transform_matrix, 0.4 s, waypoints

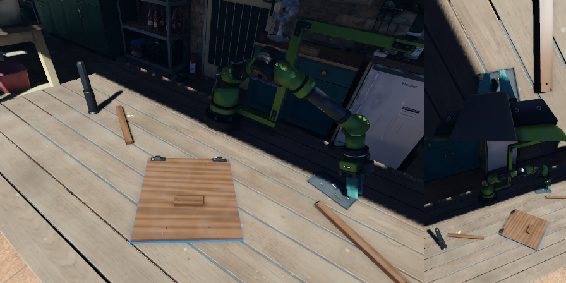R 114 567 42, 13 40 -91, 95 -31 0, 20. Camera 792 431 593, -67 -40 -62, -57 82 8
matrix: 0.277 0.952 0.130 0.114 0.862 -0.306 0.405 0.567 0.425 -0.001 -0.905 0.042; gripper: 0.020

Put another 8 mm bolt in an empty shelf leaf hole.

matrix: 0.322 0.934 0.152 0.119 0.846 -0.356 0.398 0.565 0.425 0.000 -0.905 0.020; gripper: 0.012
